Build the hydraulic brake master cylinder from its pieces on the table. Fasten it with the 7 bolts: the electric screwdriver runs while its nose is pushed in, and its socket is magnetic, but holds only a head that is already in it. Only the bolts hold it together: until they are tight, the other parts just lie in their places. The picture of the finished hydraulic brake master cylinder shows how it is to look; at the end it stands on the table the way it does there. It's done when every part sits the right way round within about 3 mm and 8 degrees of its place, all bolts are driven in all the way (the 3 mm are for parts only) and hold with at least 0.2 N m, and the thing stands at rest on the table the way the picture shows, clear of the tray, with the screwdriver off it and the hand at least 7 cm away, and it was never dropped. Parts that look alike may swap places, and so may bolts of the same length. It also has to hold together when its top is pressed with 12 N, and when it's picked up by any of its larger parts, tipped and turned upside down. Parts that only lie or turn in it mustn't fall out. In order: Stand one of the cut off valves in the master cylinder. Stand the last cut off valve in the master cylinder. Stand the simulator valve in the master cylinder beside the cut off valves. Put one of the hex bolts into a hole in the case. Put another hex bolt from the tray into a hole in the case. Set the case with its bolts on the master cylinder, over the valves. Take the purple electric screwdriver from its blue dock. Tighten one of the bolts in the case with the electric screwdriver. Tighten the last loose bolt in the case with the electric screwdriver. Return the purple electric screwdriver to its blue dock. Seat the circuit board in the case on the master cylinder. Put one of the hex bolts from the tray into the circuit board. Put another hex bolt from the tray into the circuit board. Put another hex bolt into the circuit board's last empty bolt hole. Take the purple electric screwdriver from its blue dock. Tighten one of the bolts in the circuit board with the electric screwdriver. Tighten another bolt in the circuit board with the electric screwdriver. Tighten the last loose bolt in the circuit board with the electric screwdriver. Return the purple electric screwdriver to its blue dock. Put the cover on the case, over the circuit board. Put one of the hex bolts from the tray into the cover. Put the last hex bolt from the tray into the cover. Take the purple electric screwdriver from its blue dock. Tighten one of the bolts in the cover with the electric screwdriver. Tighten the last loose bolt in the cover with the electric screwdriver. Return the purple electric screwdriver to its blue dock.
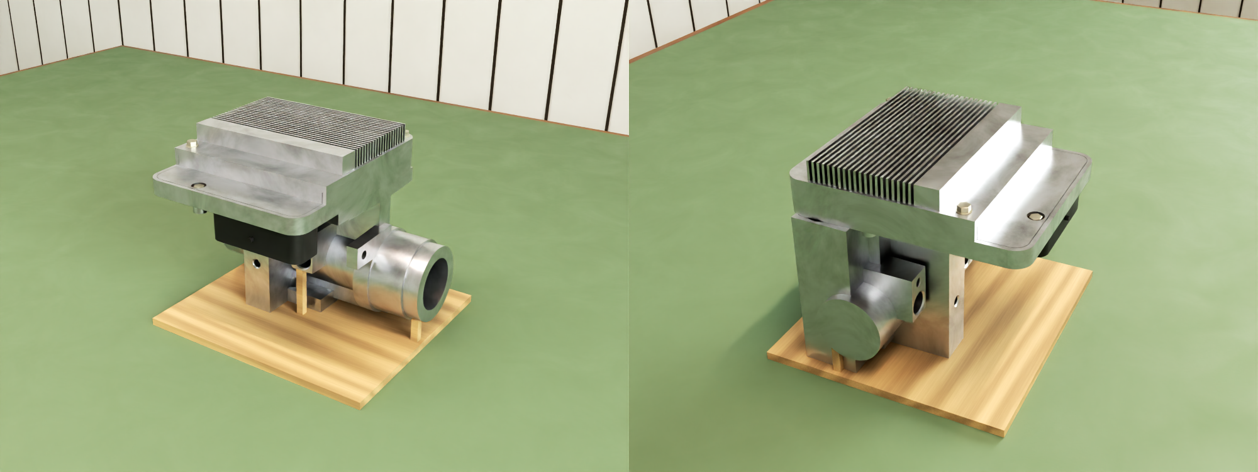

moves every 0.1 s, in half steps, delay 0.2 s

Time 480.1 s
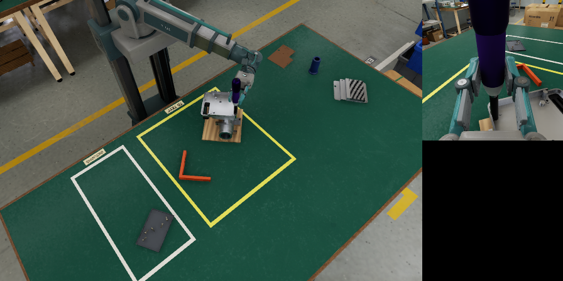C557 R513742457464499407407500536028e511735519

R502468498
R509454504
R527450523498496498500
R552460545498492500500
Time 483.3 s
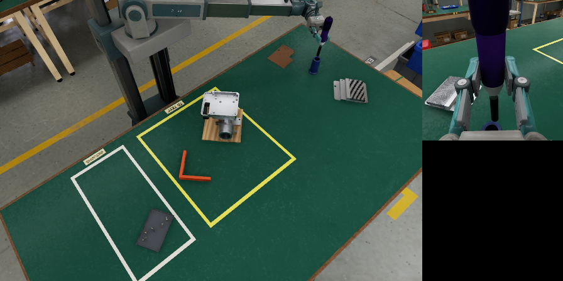C557 R616742545515500401401500485028e583738596

hold
hold
hold
hold
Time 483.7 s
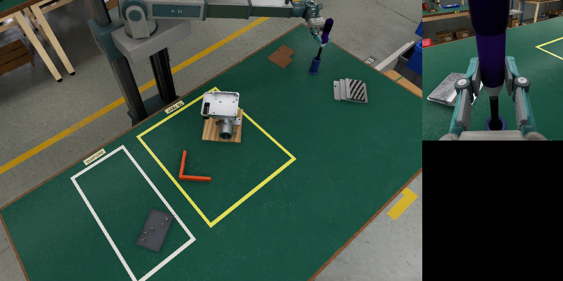C557 R617745546515500401401500485028e584740597

hold
R498502500
R496512503
R495528505498498498500
R495546507
R497558507
R498566502500498500500
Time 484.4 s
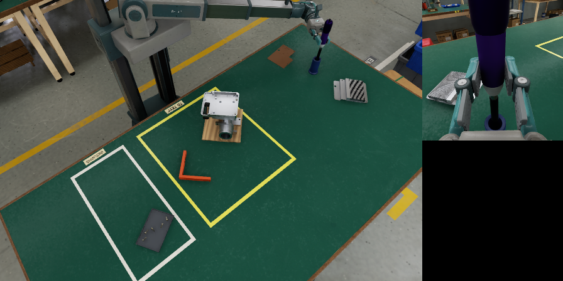C557 R617747547515500401401500485028e584742597

R500568500
R500566498
R500558500
R498546500
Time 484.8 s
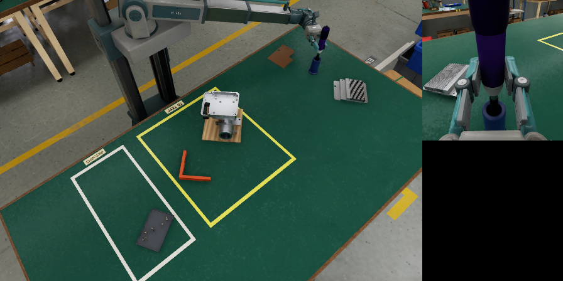C557 R616757547517499401401500483028e583751598

R498532502
R498524502
R498518500
hold
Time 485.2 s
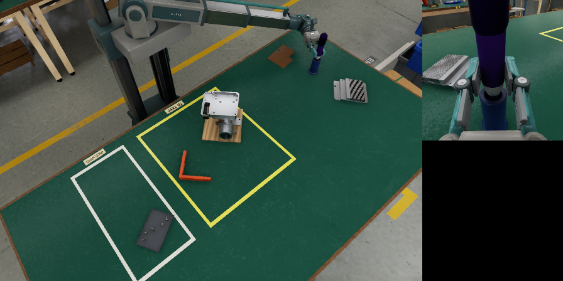C557 R616766547517499401401501483028e583759598

hold
hold
hold
hold
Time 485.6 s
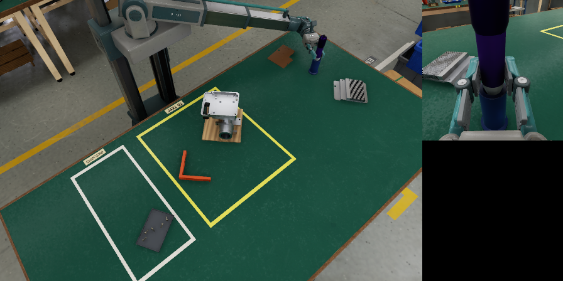C557 R616768547517500401401501483028e583761598

hold
R500500502
hold
R500502502
R500504502
R500504500500502500500
R500498500500500500500
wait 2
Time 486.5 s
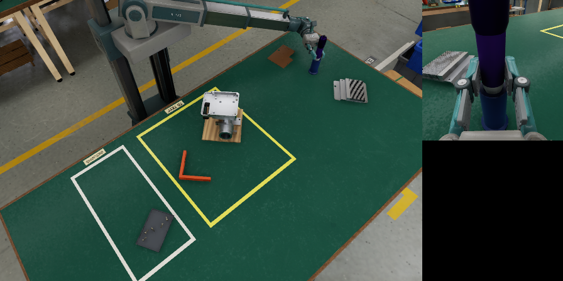C557 R617769547517499401401501483028e583761598

hold
hold
hold
hold
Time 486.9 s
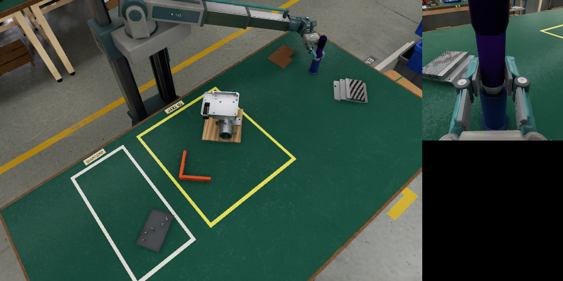C557 R616768547517500401401501483028e583761598

R498500500
hold
R500502500
hold
R500502500500502500500
R500500500
R500500500
R500502500502502502500
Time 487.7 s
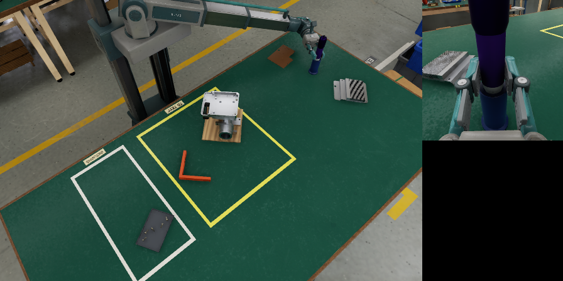C557 R617769547517499401401501483028e583761598

hold
hold
R500500500
hold
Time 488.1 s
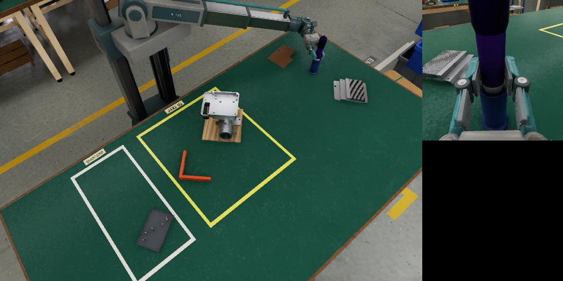C557 R617769547516500401401500484028e584761598

hold
hold
R500502500500500500520
hold
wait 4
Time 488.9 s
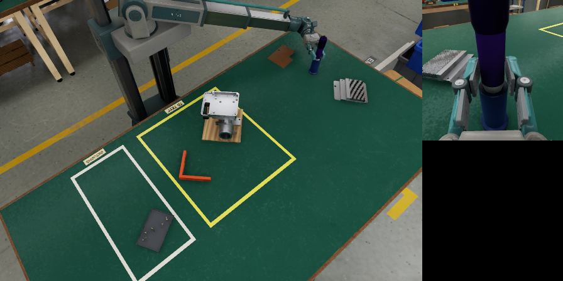C557 R617769547516501401401500484033e584761598

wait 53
R500500508
R496500521
R491498547
R487498570
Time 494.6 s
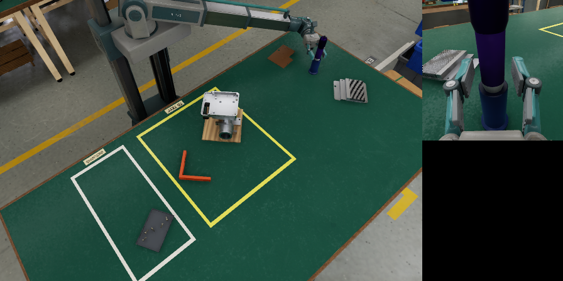C557 R617769547516501401401500484048e584761598

R483498579503500495500
R481500571508502488500
R484502552514504477500
R486504531520506468500
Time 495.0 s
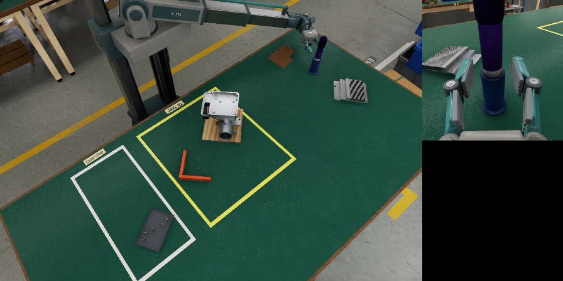C557 R615769555516501401401500484048e583761606

R489506518523508463500
R488506513525510460500
R490506510524510459500
R488506511524512459500
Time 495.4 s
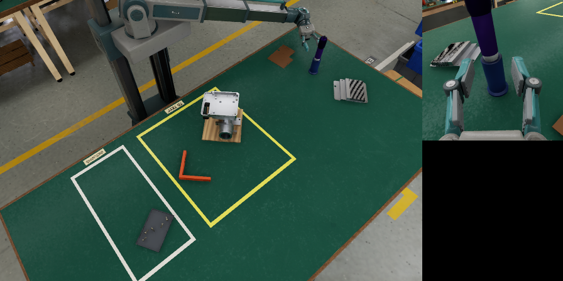C557 R613769563514506401402514487048e581758612

R489506508524512459500
R487506509525514460500
R489506508525514460500
R490504510523516461540
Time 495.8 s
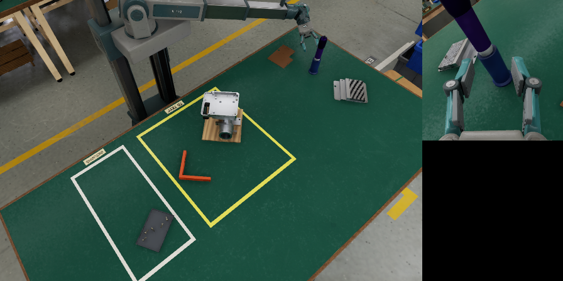C557 R611770565511518402408540497048e581753613

R490504510523516459540
R490504510523518459540
R489504508523518461540
R489504508523520461500
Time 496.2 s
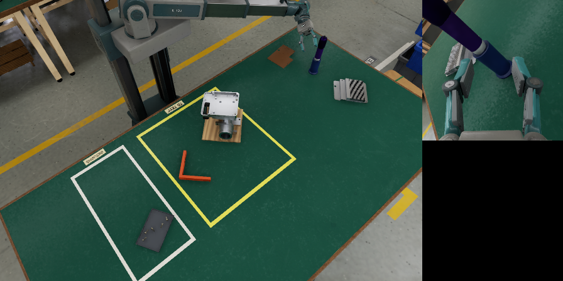C557 R609771566508529405420559511055e581749613

R489506508521520461500
R487506509521522461500
R487506509521522463500
R487506509521522463500
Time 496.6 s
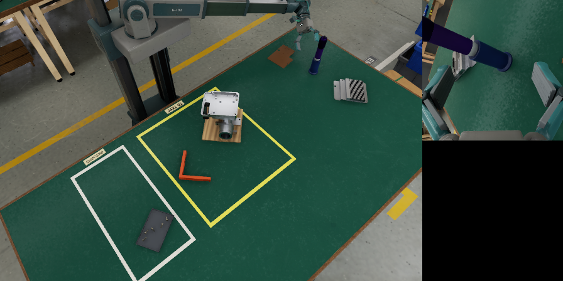C557 R607772568506539408437573527095e580745613

R490506510521524463500
R490506510521524463500
R490504510521526463500
R489504508522526465500
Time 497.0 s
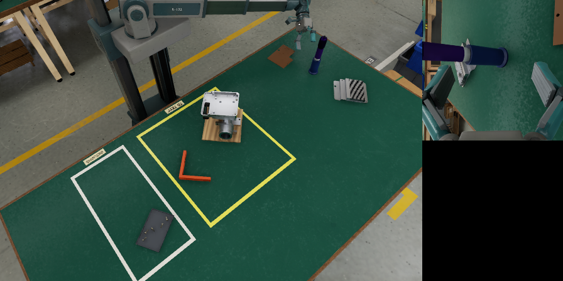C557 R605773569504548412458580542095e579741612

R489504508520528466500
R489506508520528466500
R489506508520530466500
R490504510520530468500
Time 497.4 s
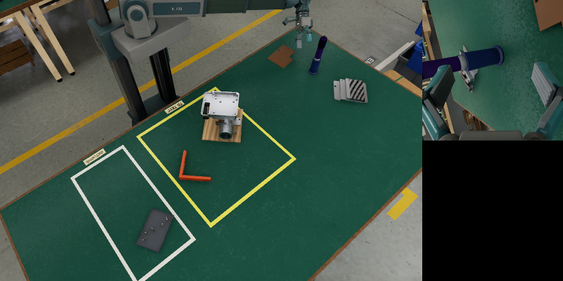C557 R604774571502556417479581555095e578737610

R490504510520530468500
R490504510520530468500
R488506511519532470500
R488504511519534470500
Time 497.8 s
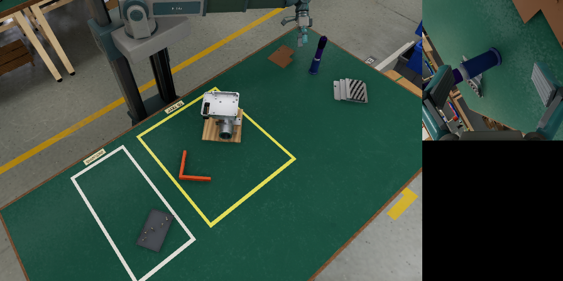C557 R602775572501566425507575566095e577734608

R490504512519534470500
R490504510519534470500
R490504510519534472500
R489504508519536474500
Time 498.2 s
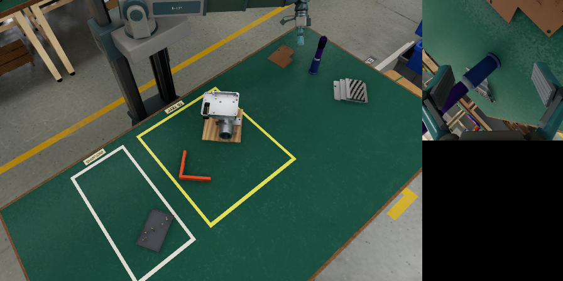C557 R600776574500573432532565569095e576731606

R489504508519536474500
R491504506519538474500
R489504508519538474500
R489504508518538476500
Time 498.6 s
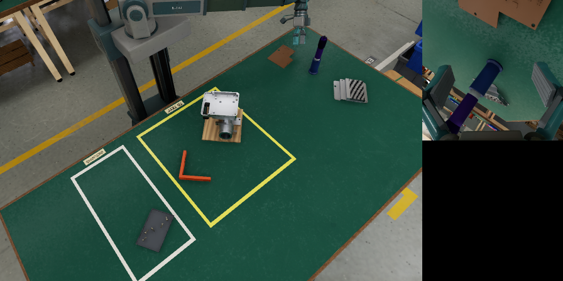C557 R598776576499580440555551567095e574728604

R490506510518538476500
R490506510518538478500
R490504510518540478500
R489504508518540478500
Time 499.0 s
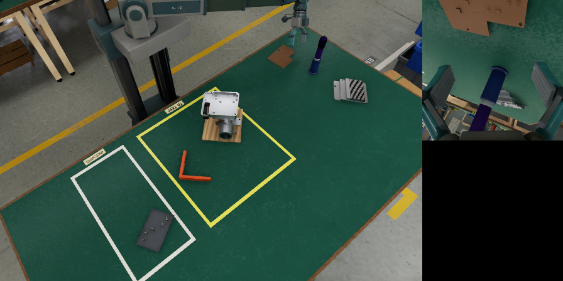C557 R597777577499586449574535557095e573726601

R489504508519540480500
R487506509519540480500
R489506508519542482500
R490506510519542482500
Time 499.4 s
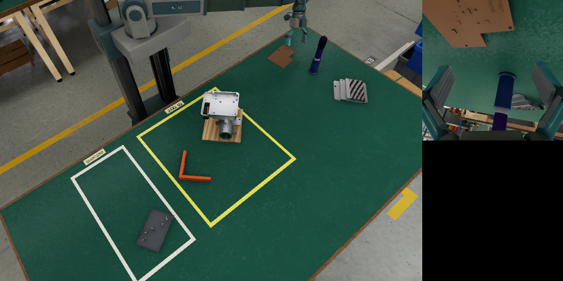C557 R595778579499591458589520542095e571724598

R490504510517542484500
R490502510517542484500
R490502510518542486500
R490502510520544486500
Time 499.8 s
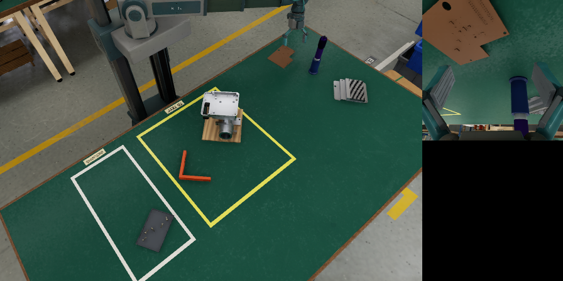C557 R594778580500594467598507521095e569723594

R490502510520544486500
R491502508518544488500
R490502510518544488500
R490502510518544490500
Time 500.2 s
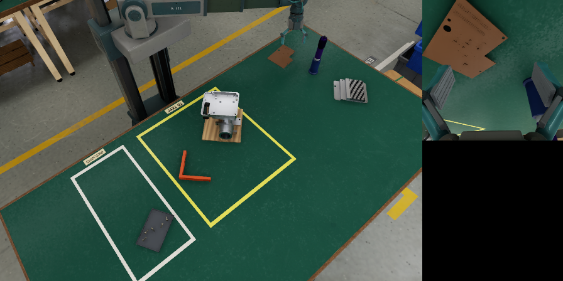C557 R592779582501597477600498497095e567722591

R488502511518544490500
R489504508519544492500
R489504508519544492500
R489504508519544494500
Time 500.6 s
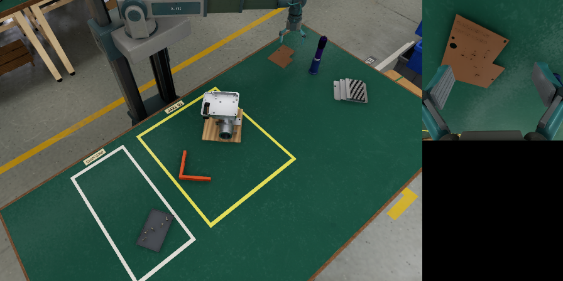C557 R591779583503599486596494472095e564721588

R488504511519544494500
R488504511520544496500
R490504510520542496500
R491504508518538497500
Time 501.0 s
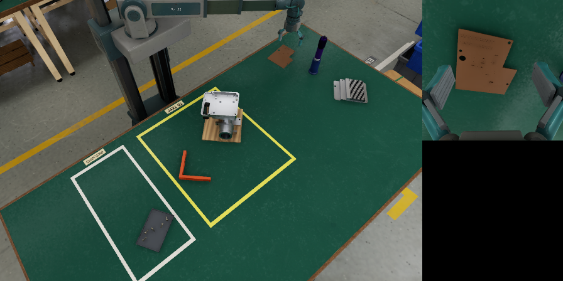C557 R589779584504600496586494449095e562721584

R495502505512528498500
hold
R498500502504508501500
hold
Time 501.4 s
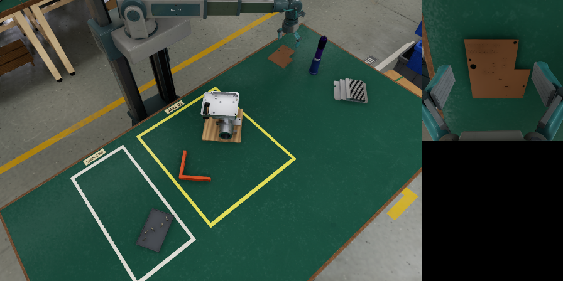C557 R588780586507600505572498431095e559721581

R500500500
R500500500500500500500
hold
hold
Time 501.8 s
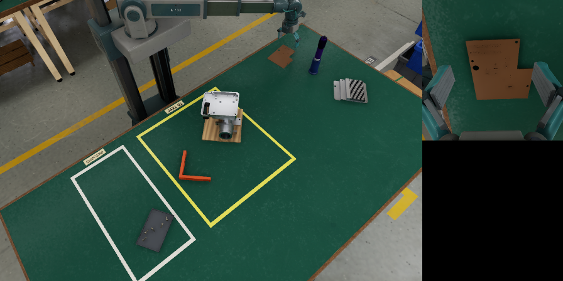C557 R588780586506600506570500428095e559721580

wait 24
R502506500
R502518502
R505532505500500500495
R508546509
R510550510
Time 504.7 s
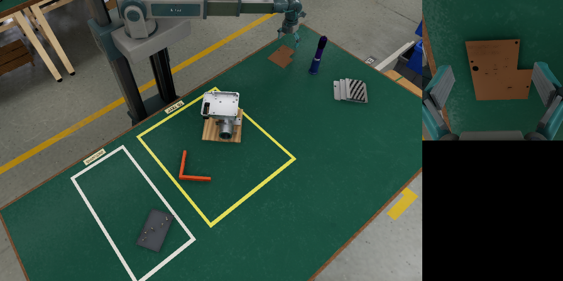C557 R588781586506600506570500428095e559722580

R508548509
R505538505
R502530502
R500524502
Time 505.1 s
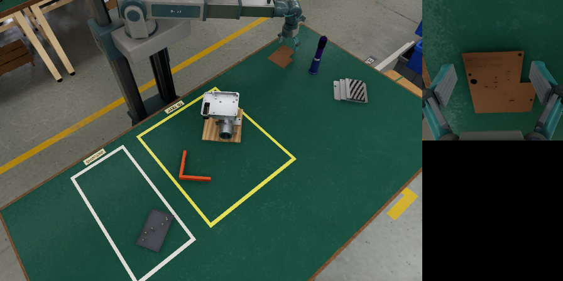C557 R589788587506600506570500428090e561729582

R500516500500500500503
R500508500500500500503
R500502500500500500503
R500500500500500500497
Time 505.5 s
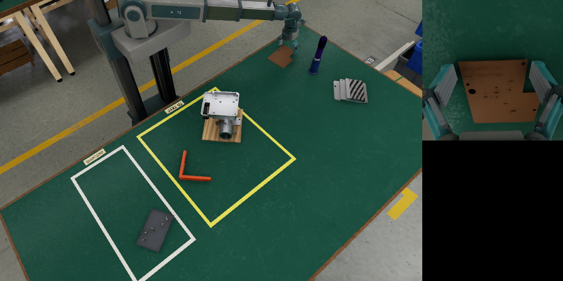C557 R589793588506600506570500428090e561732582

hold
hold
hold
hold
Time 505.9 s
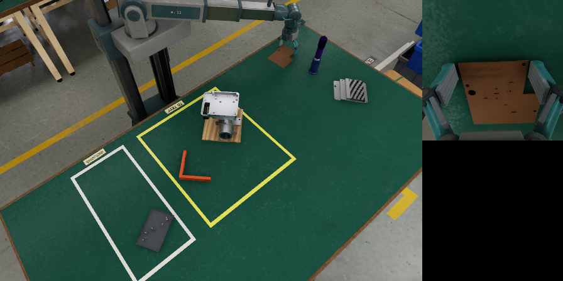C557 R589793588506600506570500428088e561733582

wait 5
R500500500500500500489
hold
hold
hold
hold
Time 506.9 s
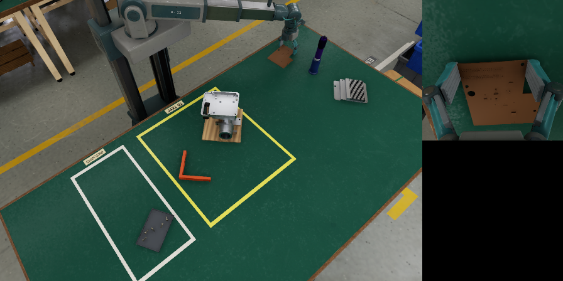C557 R589793588506600506570500428081e561733582

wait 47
R500498500
R500488500
R500476502
R498460500500498500500
R493450495500494500500
R475448474500486500500
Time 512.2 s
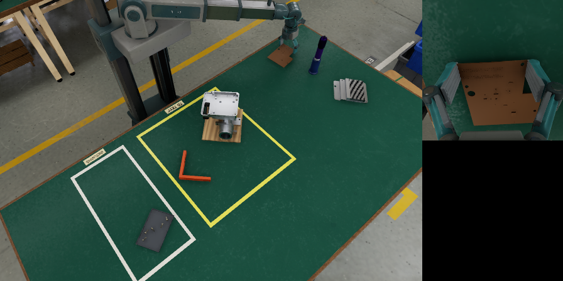C557 R589791588506600506570500428081e561731582

R455452450500476500500
R437458429500464500500
R429464416500458500500
R424468413498454500500
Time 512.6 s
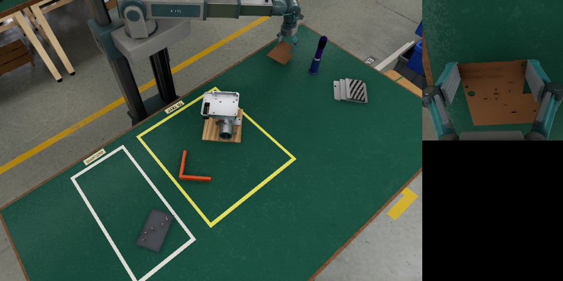C557 R585783583506600507576500435081e558724579

R422472411498452500500
R422470411498452500500
R420468414500452500500
R420466414500452500500
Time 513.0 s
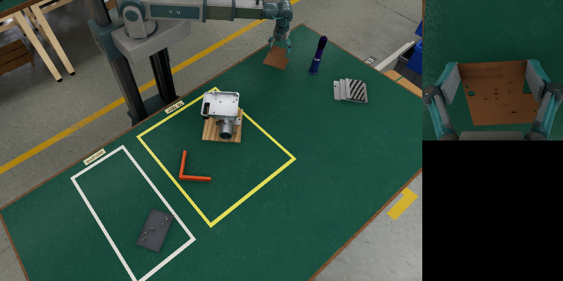C557 R573777570504600508590499456081e546720567

R420466414500452500500
R422466413498452500500
R422466411498452500500
R422468411498452500500
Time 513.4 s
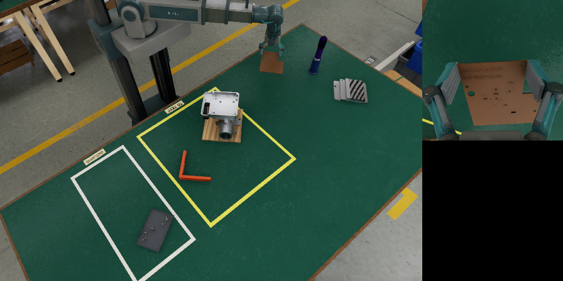C557 R560772556503600509598499482081e534715555

R423468411498452500500
R423468411498452500500
R423470409498452500500
R423470409498452500500
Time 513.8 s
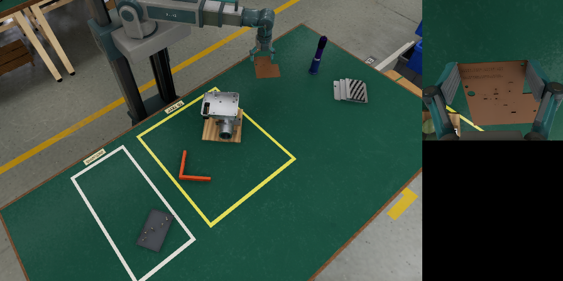C557 R547767541501600509600499509081e523710543

R425472411500452500500
R427470410500454500500
R427468408498454500500
R425464411498452500500
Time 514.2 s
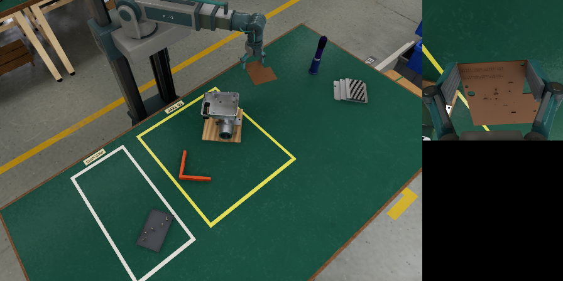C557 R536762529499600508595498532081e512706532

R424462415498452500500
R423464417498452500500
R423470417498452500500
R422476413498452500500
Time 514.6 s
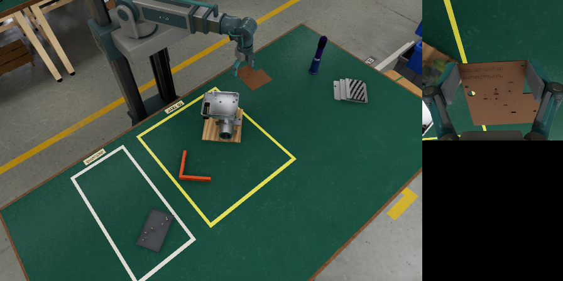C557 R522756513497600507581498558081e502702520

R423480411498452500500
R422488413498452500500
R422492413498452500500
R422498413498452500500
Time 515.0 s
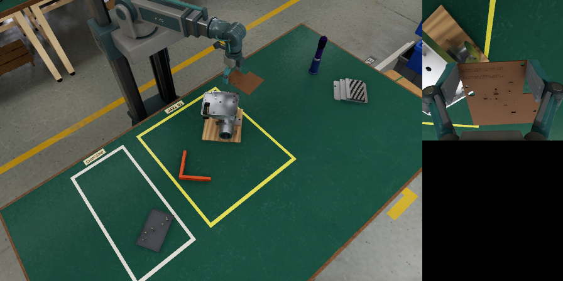C557 R509752499496600506563498578081e491698510

R421502409498452500500
R421510409498452502500
R420518412498452500500
R425524419498456500500
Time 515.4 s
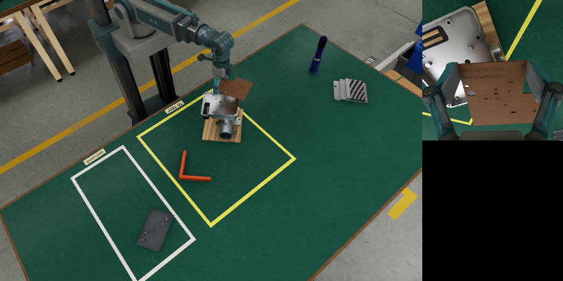C557 R496752484494600504540499592081e481697500

R431528428498460500500
R449532449498472502500
R471532469
R489524488500494500500
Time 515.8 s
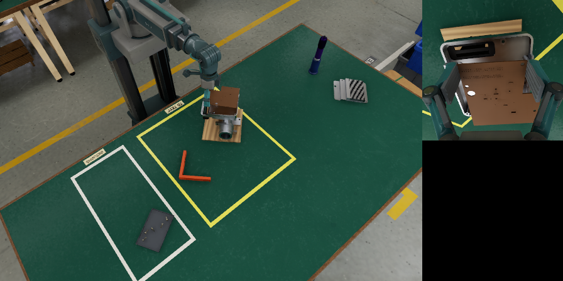C557 R484755471494600502516499599081e472700490

R497514496500498500500
hold
hold
R500500500
